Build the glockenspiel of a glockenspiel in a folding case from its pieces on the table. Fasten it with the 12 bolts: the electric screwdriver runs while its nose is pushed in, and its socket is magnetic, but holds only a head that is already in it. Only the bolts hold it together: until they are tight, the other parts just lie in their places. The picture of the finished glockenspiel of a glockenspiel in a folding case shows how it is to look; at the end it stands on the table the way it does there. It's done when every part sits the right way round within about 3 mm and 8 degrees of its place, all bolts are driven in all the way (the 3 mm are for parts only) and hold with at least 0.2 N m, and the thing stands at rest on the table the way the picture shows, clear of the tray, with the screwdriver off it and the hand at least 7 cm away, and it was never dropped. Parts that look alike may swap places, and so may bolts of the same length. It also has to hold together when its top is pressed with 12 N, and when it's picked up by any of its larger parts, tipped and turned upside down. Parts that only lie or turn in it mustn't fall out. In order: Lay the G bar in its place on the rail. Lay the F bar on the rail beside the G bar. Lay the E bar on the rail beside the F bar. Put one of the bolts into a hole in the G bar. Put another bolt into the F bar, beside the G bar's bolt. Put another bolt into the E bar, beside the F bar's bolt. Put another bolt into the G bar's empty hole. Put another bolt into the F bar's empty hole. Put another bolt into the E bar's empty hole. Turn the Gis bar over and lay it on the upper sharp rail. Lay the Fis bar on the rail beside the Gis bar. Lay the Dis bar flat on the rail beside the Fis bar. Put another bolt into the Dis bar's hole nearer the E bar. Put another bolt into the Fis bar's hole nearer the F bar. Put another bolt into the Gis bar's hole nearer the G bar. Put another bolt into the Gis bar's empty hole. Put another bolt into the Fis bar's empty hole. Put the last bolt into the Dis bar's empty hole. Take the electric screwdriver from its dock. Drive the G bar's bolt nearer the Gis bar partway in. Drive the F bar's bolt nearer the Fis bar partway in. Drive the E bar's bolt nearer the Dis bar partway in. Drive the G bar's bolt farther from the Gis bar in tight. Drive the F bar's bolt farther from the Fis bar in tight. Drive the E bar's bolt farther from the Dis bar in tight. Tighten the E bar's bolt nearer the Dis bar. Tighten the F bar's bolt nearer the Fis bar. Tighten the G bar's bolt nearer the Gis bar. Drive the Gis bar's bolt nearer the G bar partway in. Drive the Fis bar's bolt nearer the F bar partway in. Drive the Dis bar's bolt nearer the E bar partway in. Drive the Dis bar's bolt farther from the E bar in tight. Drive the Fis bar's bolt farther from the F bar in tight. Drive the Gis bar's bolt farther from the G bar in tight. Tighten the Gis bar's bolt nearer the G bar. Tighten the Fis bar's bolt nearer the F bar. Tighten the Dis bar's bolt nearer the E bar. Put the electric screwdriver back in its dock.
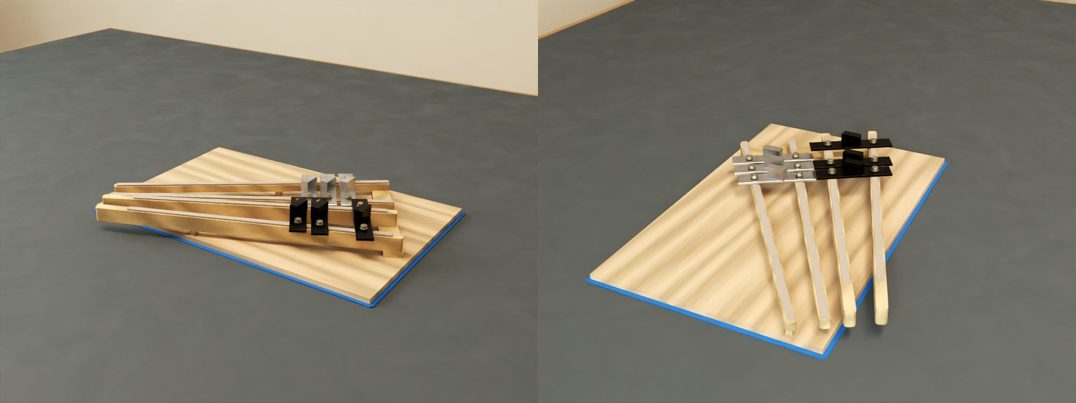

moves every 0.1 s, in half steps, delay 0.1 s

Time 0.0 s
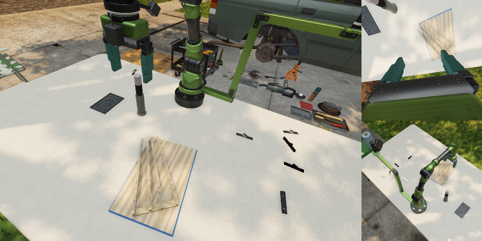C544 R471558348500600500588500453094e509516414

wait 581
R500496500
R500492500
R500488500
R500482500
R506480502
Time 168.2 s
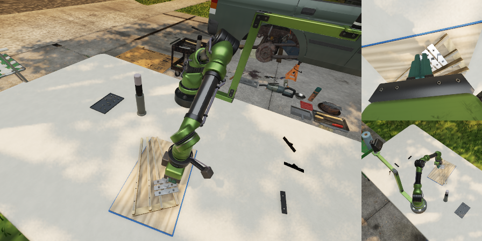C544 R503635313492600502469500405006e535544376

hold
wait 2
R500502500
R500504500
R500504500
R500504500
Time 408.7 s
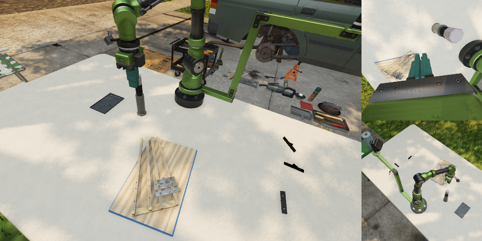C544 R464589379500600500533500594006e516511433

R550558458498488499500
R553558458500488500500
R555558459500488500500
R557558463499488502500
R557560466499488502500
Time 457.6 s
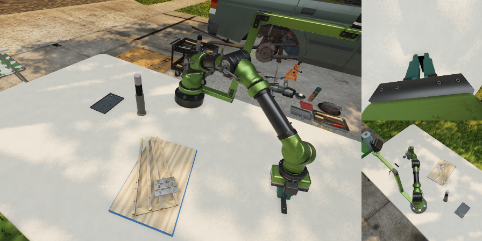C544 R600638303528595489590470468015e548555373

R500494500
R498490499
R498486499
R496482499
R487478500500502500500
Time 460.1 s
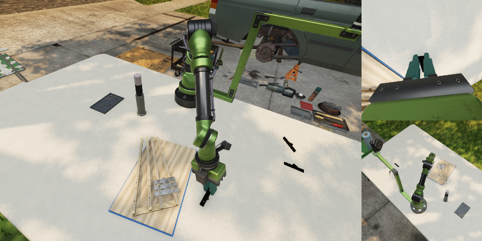C544 R536638306523595480573469439015e516538380

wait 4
R500502500
R500504500
R500504500
R500504500
R500506500
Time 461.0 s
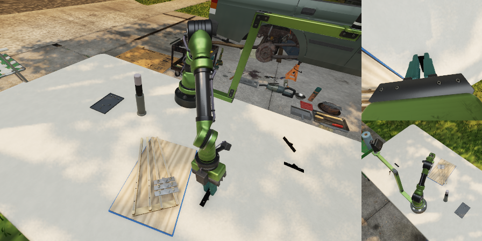C544 R536638306523595480574469439015e516538380

hold
R500504500
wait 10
R500504500500500500515
hold
hold
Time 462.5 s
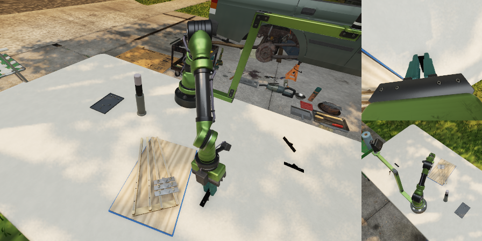C544 R536639306523595480573469440015e516538380

hold
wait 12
R500498500
R500494500
R500488500
R500482500
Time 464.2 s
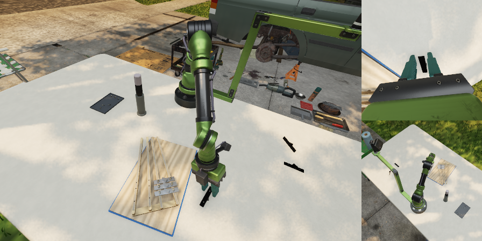C544 R536639306523595480573469439030e516538380

R498476499502504501500
R498474499503508500540
R500472497508516499540
R498472496514528498540
R499474494520540498540
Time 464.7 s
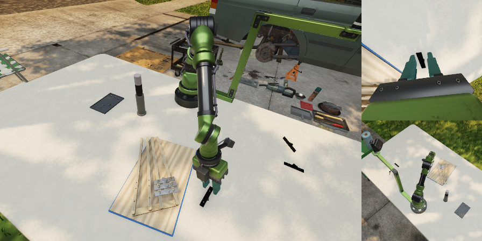C544 R536632305522596481569471434030e518536382

R496478492524552499540
R496480492527558498528
R496482492527562501500
R496486492526562503500
R498492493525562504500
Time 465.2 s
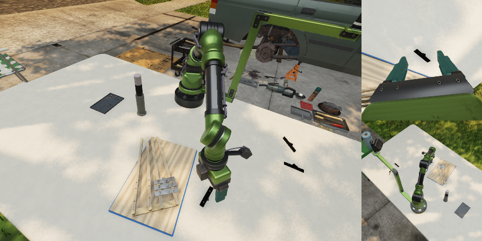C544 R535626303517598494528489405076e525539379

R496502492523562506500
R497510490525562507500
R496516492524558509500
R498520493521554509500
R497522495515544510500
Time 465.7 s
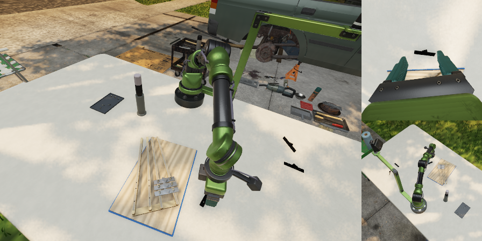C544 R534627301512599509471512405076e530550372

R498522496512532507500
R500518497508520503500
R498512499
R500506500500502500500
hold
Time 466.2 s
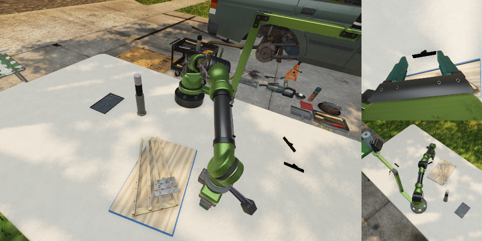C544 R534632300510598516446518418076e531559367

hold
hold
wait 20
R500504500
R500508500
R500514500
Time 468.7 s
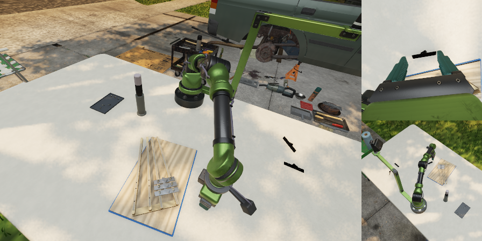C544 R534632300510598516446518418076e531559367

R498518499
R498522499
R500522500
R500520500
R501516498
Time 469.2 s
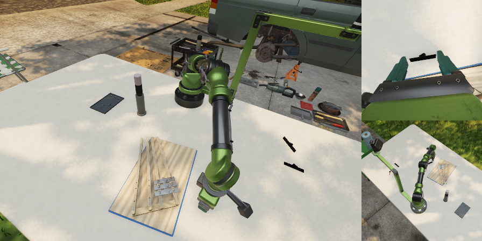C544 R533637300510598516446518418076e531561367

R500512500
hold
R500502500500500500497
hold
hold
hold
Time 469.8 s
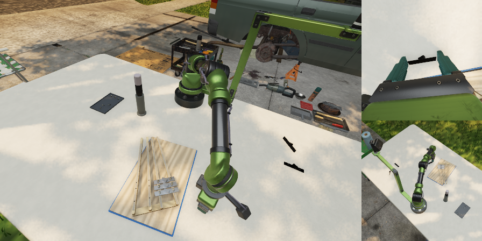C544 R533640300510598516446518418076e531562366

hold
R500500500500500500497
hold
R500500500500500500497
hold
hold
hold
R500500500500500500497
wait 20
R500498500
R500494500
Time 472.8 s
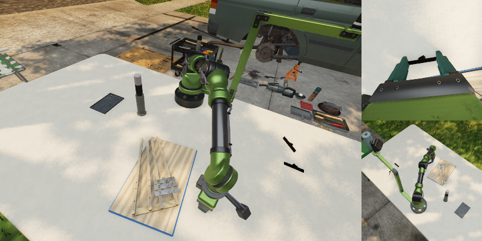C544 R533640300510598516446518418071e531562366

R500488500
R500486500
R501482498498498496500
R504476498495496491500
R507474498490494480500
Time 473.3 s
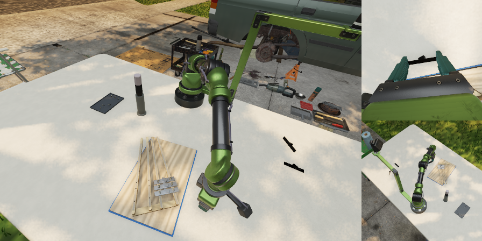C544 R534637300511598515447518418071e531561367

R511476496487490467500
R513478493482486455500
R516482492477484449500
R518490494472482445500
R519500492469484443500
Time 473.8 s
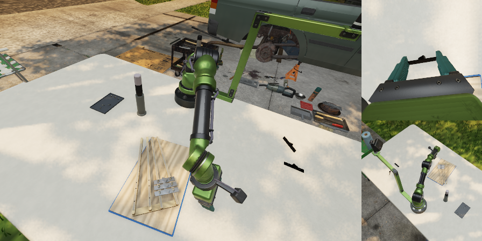C544 R537631299541591504463521410071e520553370

R516510492468486444500
R515518494468486447500
R512522494470490454500
R510524497476494463500
R507524498483496476500
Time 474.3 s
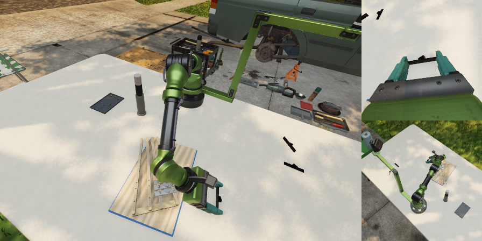C544 R541634297580559490483506402071e502561370

R504520498490498487500
R503514500497498495500
R500510500
R500504500
hold
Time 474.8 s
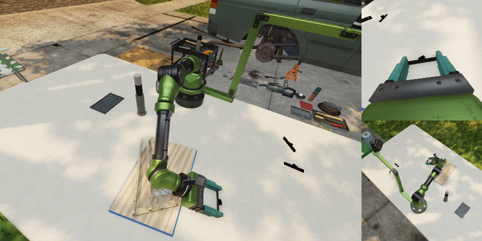C544 R542638297587547487486500401071e497569369

hold
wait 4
R500504500
R500506500
R500506500
hold
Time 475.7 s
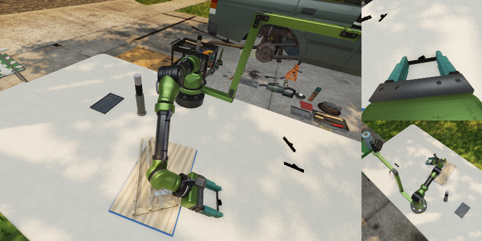C544 R542639297587548487486500401071e497569369

hold
hold
hold
R500508500
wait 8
R500508500500500500523
hold
R500508500500500503500
hold
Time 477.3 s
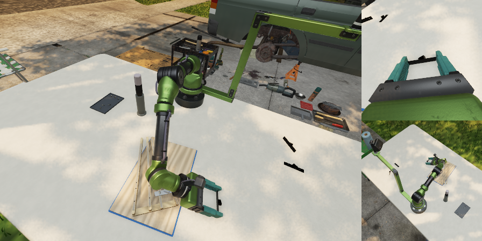C544 R542639297588546487486500401071e497569369

hold
hold
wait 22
R502506504
R502504504
R502500504
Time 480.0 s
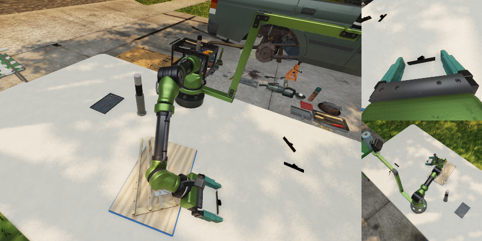C544 R542639296587547487485500401093e497569369

R502492504
R502482501
R501474498500500503500
R501472498501500508497
R500474500502500520500
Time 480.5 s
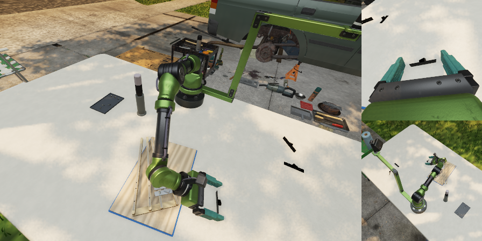C544 R542635296587548487486500401094e497566369

R502474501504498531500
R503476500505498545500
R503478500506500553500
R503478500507500559497
R502484501509498560500
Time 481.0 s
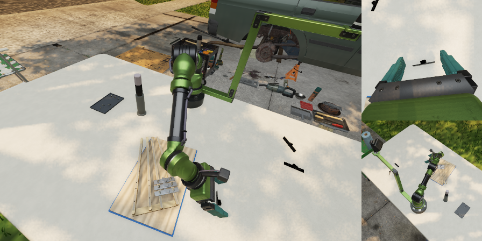C544 R543629296566574490486499401091e509552372

R501490498509498560497
R501498498507498562500
R503506500507498562500
R503514500507498559500
R503520500508498555500
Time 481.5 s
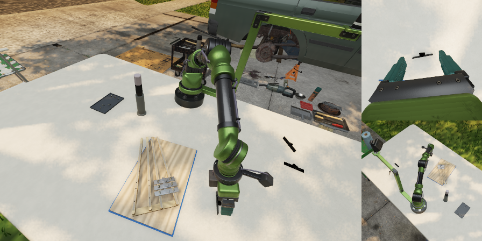C544 R543627296515599497488499401085e532549373

R502524501507498549500
R502524501504500537503
R500520500501500524500
R500516500503500512500
R500510500502500504497
